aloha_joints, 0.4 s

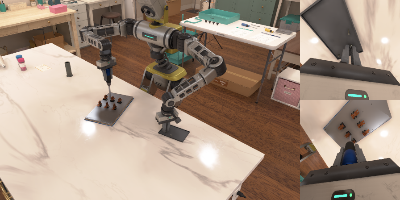R joints 85 34 -84 113 -92 93 -9, 385 -90 942, 0 2 -100, 100 -5 0, 31. L joints 83 71 -114 101 -92 60 95, 374 358 776, -4 -9 -99, 90 -43 0, 8. Torso joints 397. Base. Camera 1246 1035 1683, -62 -56 -54, -67 74 0
[1.450, 1.236, -1.990, 1.767, -1.612, 1.045, 1.650, 0.07, 1.483, 0.594, -1.470, 1.967, -1.614, 1.625, -0.151, 0.28, 0.397, 0.000, 0.000, 0.000]

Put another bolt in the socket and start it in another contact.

[1.445, 1.230, -1.990, 1.762, -1.613, 1.041, 1.652, 0.09, 1.477, 0.592, -1.474, 1.967, -1.620, 1.621, -0.148, 0.00, 0.397, 0.000, 0.000, 0.000]
